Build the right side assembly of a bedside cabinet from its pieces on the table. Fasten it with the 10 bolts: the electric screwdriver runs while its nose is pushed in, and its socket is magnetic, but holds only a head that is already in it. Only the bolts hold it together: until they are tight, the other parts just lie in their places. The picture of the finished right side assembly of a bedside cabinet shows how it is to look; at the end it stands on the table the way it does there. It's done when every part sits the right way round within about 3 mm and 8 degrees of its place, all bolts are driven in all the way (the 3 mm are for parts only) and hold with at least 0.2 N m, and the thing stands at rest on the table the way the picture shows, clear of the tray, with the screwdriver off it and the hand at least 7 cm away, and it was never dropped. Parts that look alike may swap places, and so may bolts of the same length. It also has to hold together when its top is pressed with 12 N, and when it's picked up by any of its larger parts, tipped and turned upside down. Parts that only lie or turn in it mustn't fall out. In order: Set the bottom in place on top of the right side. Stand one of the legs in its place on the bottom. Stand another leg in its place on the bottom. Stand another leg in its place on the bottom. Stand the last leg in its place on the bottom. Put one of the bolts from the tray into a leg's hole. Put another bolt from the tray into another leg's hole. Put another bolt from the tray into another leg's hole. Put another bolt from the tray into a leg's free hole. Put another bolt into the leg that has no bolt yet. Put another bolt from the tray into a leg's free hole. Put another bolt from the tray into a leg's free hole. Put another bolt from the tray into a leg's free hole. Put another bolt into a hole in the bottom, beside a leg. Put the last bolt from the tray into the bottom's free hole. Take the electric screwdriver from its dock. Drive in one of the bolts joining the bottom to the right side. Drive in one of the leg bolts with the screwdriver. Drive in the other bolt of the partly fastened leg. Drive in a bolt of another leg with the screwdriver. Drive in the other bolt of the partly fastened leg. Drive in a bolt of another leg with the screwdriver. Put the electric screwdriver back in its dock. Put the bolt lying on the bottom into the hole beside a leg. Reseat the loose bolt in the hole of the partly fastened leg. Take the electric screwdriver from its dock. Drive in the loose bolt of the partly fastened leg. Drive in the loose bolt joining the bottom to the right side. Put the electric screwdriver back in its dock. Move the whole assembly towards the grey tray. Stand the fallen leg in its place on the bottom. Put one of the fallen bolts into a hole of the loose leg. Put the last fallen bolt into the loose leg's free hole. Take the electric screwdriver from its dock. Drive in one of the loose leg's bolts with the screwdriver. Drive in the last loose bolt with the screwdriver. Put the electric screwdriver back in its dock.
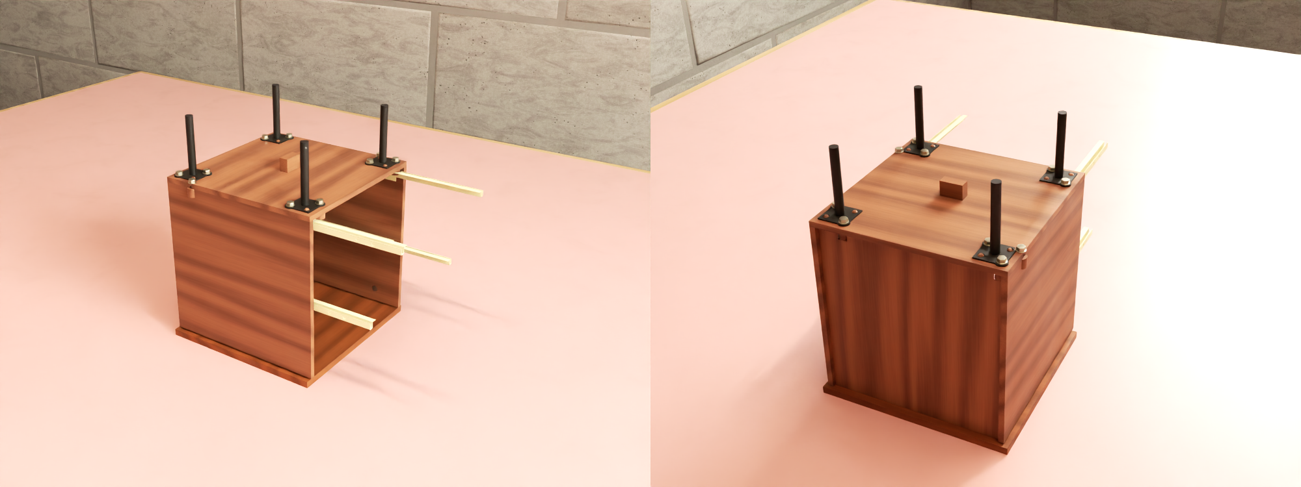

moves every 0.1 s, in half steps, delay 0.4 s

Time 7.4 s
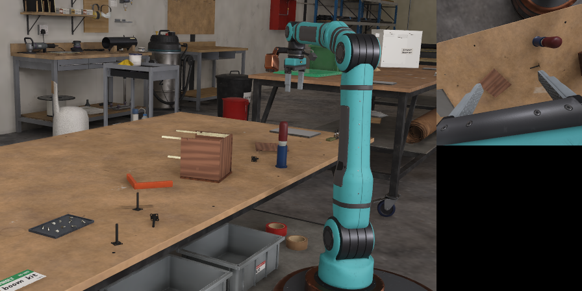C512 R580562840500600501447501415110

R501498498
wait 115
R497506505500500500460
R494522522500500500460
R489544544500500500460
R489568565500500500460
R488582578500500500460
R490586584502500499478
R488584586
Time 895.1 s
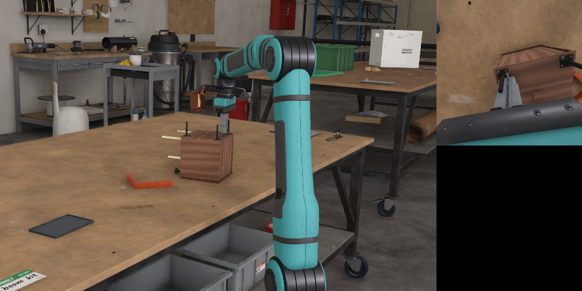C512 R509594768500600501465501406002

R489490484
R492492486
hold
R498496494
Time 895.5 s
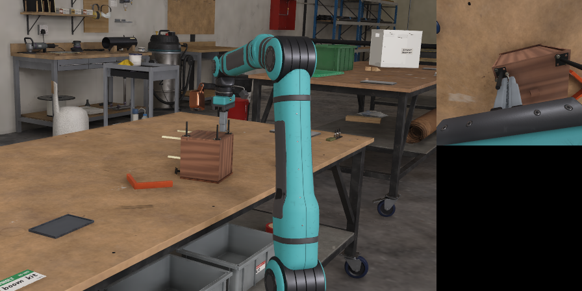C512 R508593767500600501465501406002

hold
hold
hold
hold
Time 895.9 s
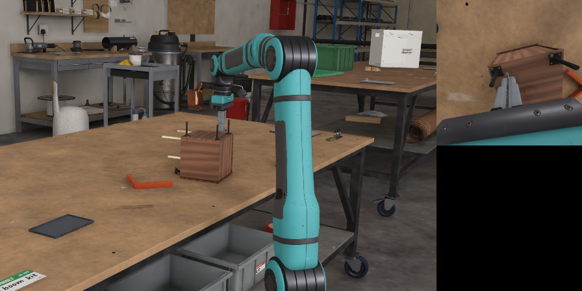C512 R507592765500600501465501406002

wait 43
R492498486
R480498470
R472502458
R474506457
R483508469
hold
hold
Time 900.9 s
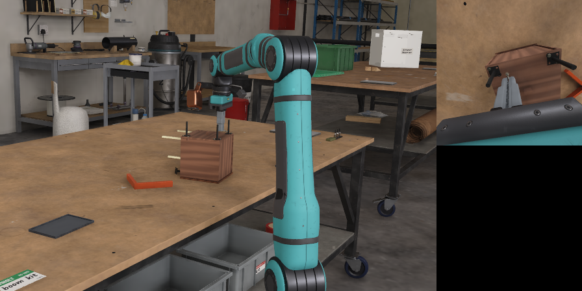C512 R505592764500600501465501406002

hold
hold
hold
hold
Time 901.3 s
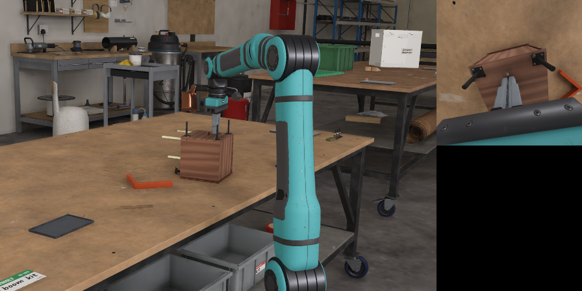C512 R501593758500600501465501406002

R501498498
R501500498
hold
R501502498
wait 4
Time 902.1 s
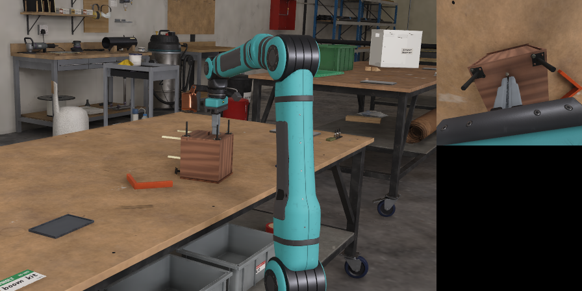C512 R502594758500600501465501406002

hold
hold
hold
hold
R501498498500500500514
R501498498500500500510
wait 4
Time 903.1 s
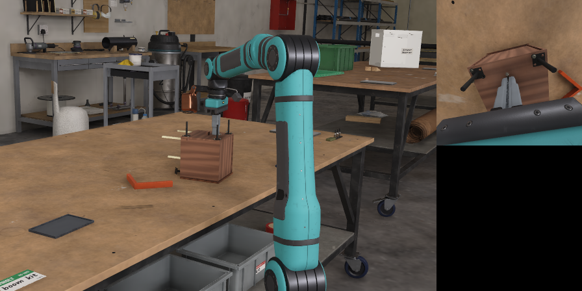C512 R502594758500600501465501406008

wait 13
R499486498501500502500
R499468498501500504500
R501454498506500513500
R507450494512500530500
R510456491518500545500
R513458488520500552500
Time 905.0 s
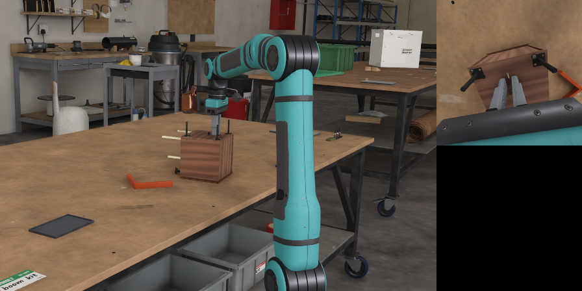C512 R502594758499600501465500406012

R510464491519500549500
R509472494514500538500
R505484496509500525500
R503490497
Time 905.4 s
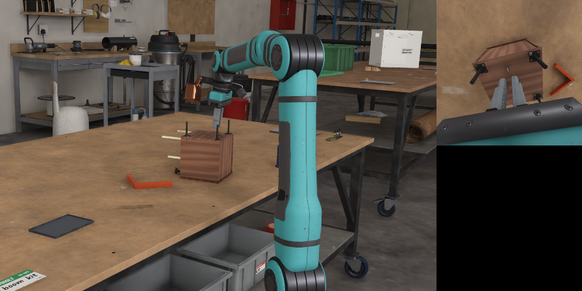C512 R502587758485599506465501406012

hold
hold
hold
hold
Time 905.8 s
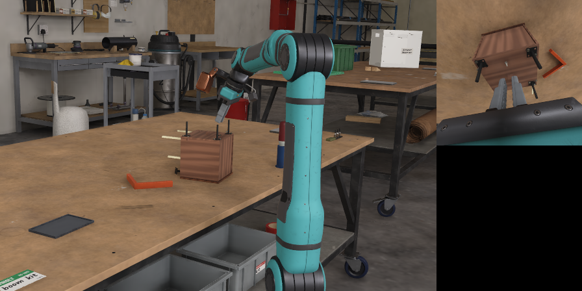C512 R504582757462591515465501406012

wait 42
R501498498501500502500
R501504498505500511500
R501510496508500523500
R501520496512498538500
R503524495517498547500
R505526496519498553500
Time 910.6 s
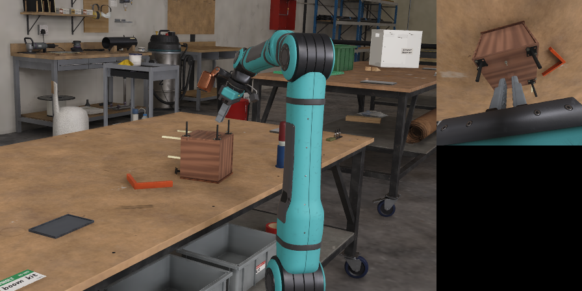C512 R504582757460590516465501406012

R507524496520500552500
R506520498516500543500
R504516499513500532500
R502512499507500519500
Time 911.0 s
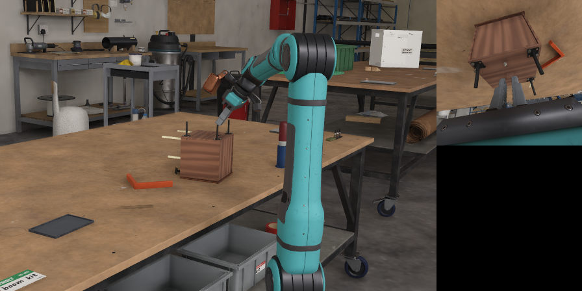C512 R504585757444581521465500406012

R501512498
R501508496
hold
hold
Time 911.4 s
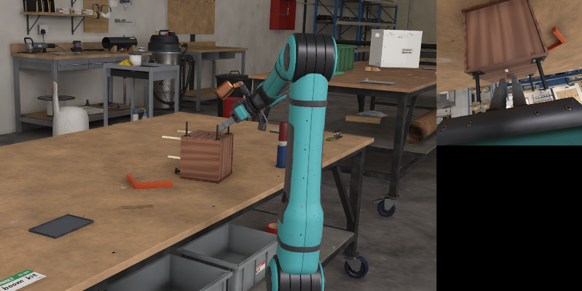C512 R505589757425560528465501406012

R501498498
hold
hold
hold
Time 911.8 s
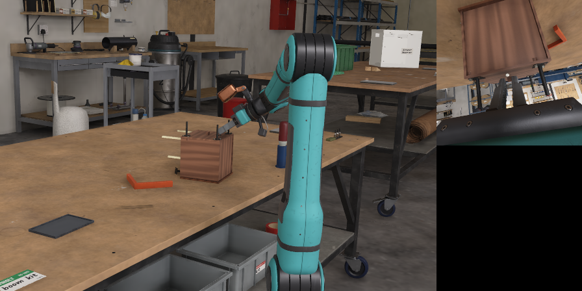C512 R505591756423557529465501406012

R499500498
R499504498
R499506498
R499506498
R500506500
R500506500
R502504499
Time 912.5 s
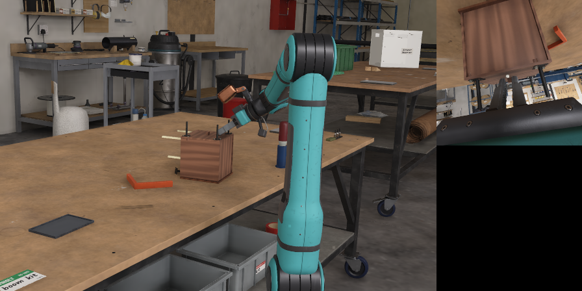C512 R505592757423557529465501406012

R501498498
hold
hold
hold
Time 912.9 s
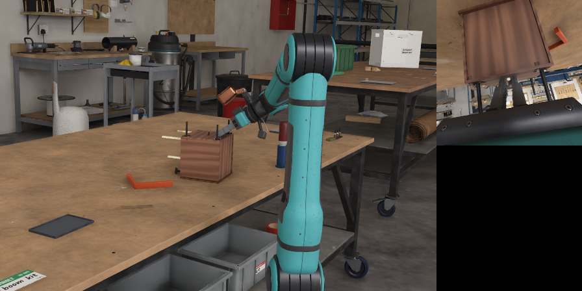C512 R505593757423557529465501406012

hold
hold
hold
hold
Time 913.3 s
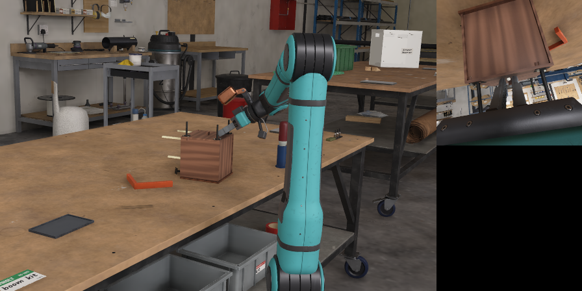C512 R505593757423557529465501406012

hold
hold
hold
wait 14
R499500496
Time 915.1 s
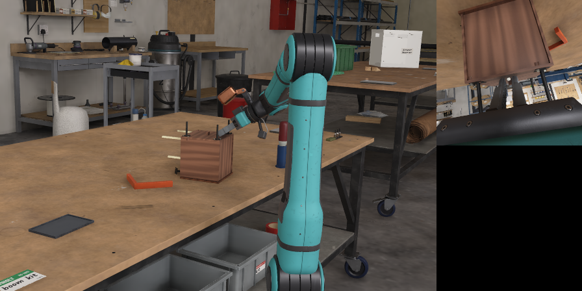C512 R505593757423557529465501406012

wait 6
R501500498500500500488
hold
hold
hold
hold
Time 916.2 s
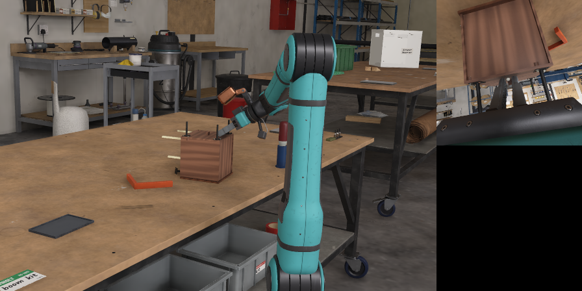C512 R505593757423557529465501406012

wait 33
R501490498498500494500
R503468497495498483500
R504448499491498467500
R503440503491496451500
R503448510490494439500
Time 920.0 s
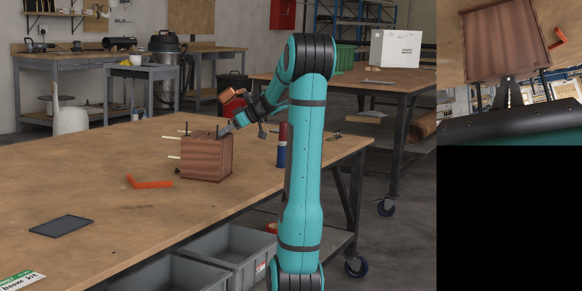C512 R505593757423557529465500406006

R504462515490490432500
R507474519489488430500
R510480520489486428500
R510484520487486429500
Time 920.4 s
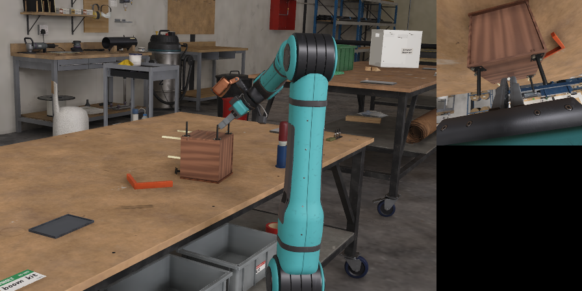C512 R505586757436573524467503406006

R506488523485486429500
R503494526484486432500
R501496527484486432500
R504508524483486438500
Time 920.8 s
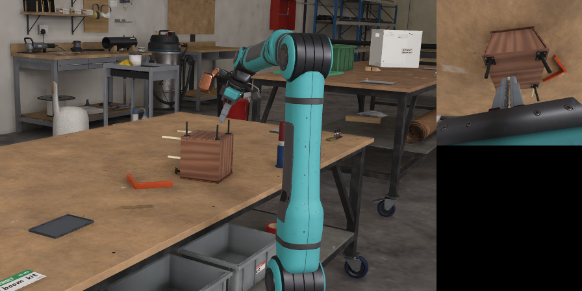C512 R506581761469594515477508403006

R509532518484490450500
R513552511489494466500
R516560504
R512546499
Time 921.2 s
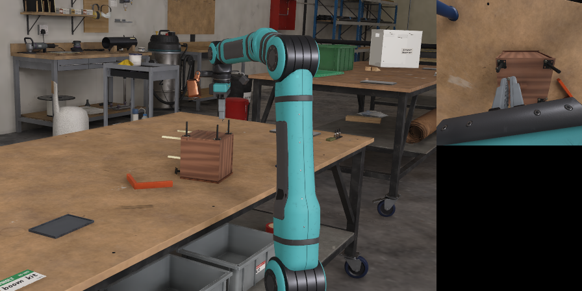C512 R507580766508600505488506401006

R509526495500498500500
hold
hold
hold
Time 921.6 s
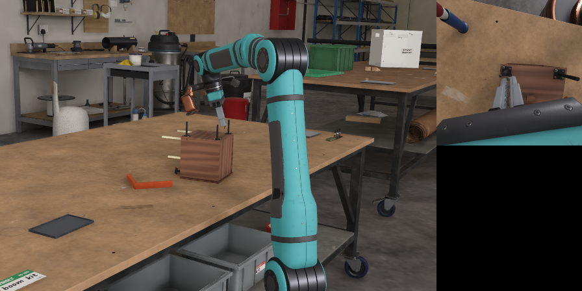C512 R509589768528596499492501400006

R499496498
hold
hold
hold
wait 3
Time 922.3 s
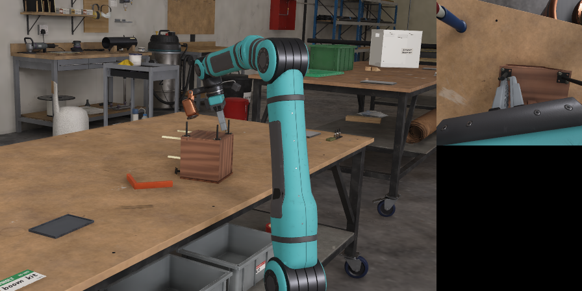C512 R509591768528596499493501400006

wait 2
R501498496
R503500495
R502504493
R503504495
R501504498
R499504498
R499504498
R499506498
R499504498
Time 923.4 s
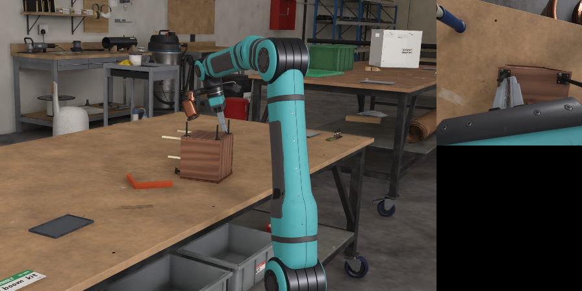C512 R510592767528596499493501400006

R499504498
R501504498
R501506498
R501498498
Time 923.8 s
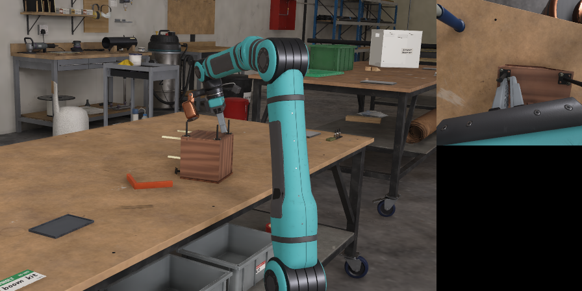C512 R510593767527596499493501400006

hold
hold
hold
hold
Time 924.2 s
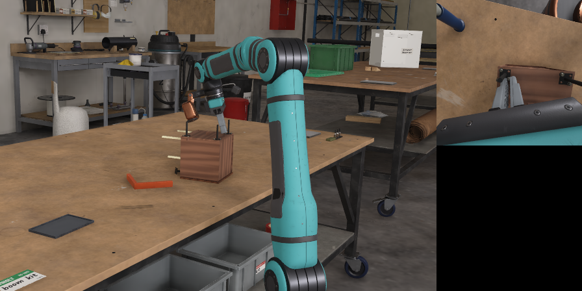C512 R510594767528596499493501400006

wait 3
R501500498
R501502498
R501506498
R501498498
hold
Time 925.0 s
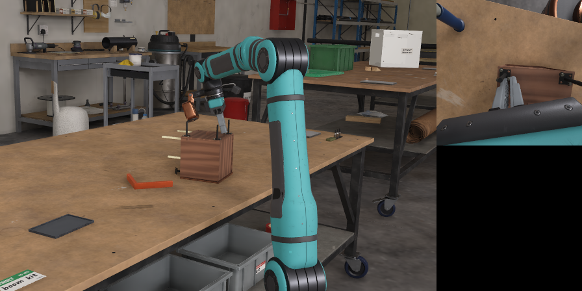C512 R510594767527596499493501400006

hold
hold
hold
hold
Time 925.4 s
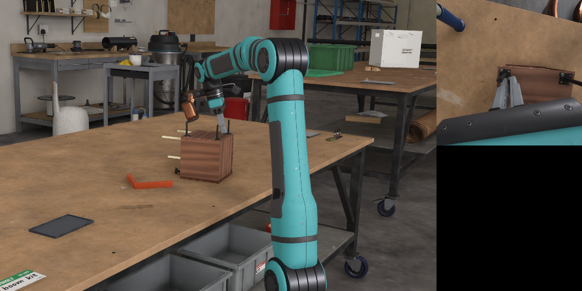C512 R510594767528596499493501400006

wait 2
R499498498
R499500498
R499500496
R501500496
R503500497
hold
R504502499
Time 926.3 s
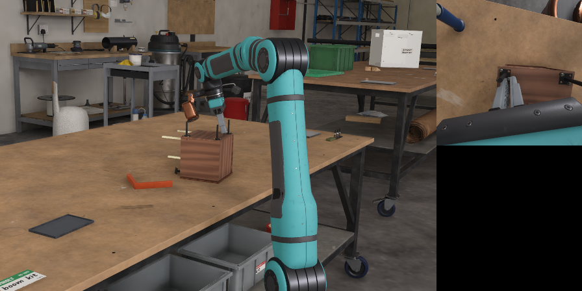C512 R510594767528596499493501400006

R502502499
R499502498
hold
R501504496
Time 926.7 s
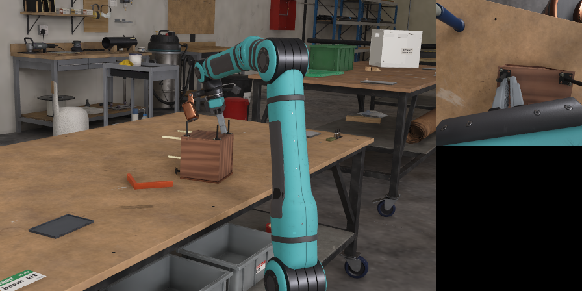C512 R510594767527596499493501400006

hold
R501502498
R499500498
hold
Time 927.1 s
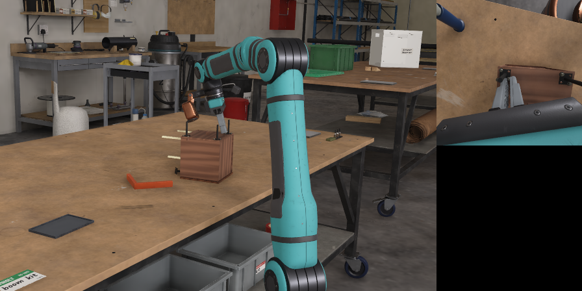C512 R510594767528596499493501400006

R499500496
hold
R499500496500500500514
R499500496500500500505
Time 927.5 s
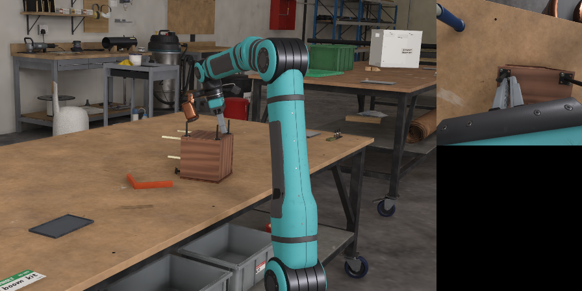C512 R510594767528596499493501400006

hold
hold
hold
hold
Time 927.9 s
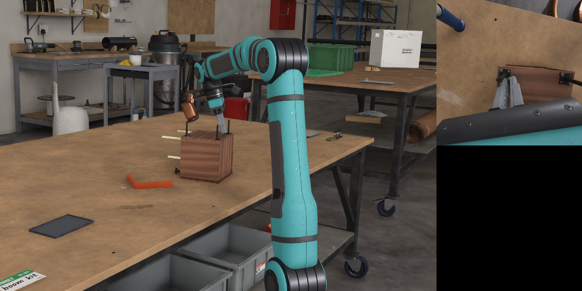C512 R510594767528596499493501400006

R501488498
R500474500
R496462501
R496458499
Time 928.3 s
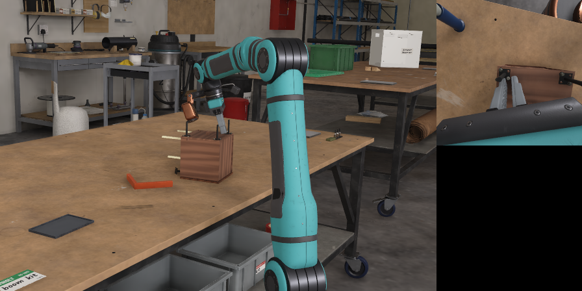C512 R509594767528596499493501400011

R495466497
hold
R499490498
hold
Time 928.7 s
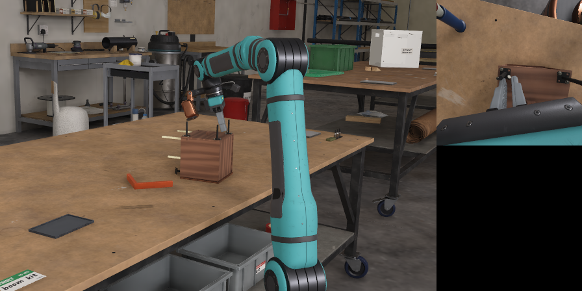C512 R509591768528596499493501400011

hold
hold
hold
hold
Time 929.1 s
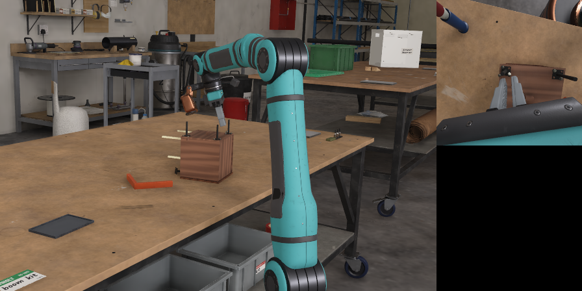C512 R508587768528596499493501400011

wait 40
R501494498501502502540
R508478500503510503540
R516456506505520505540
R531428516510534508524
R543412528513546509500
R564414538513554511500
R579432547513558511500
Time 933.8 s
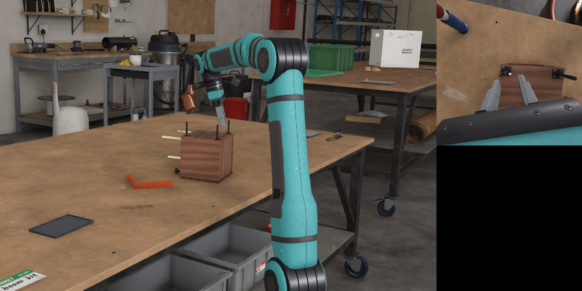C512 R509586768527596499490502401047

R595458553513558511500
R601476558511556511500
R603488559511552509500
R602492561509552510500
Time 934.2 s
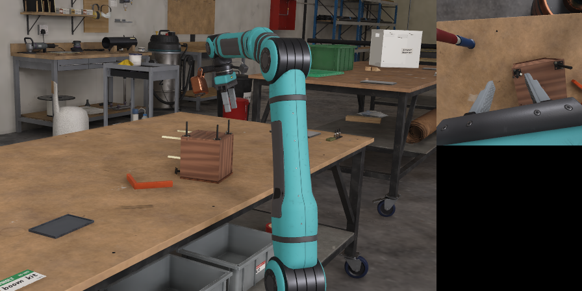C512 R517572773521598499463507407060

R604492561509552510500
R605494559507552511500
R607502558506552509500
R603512559505552509500
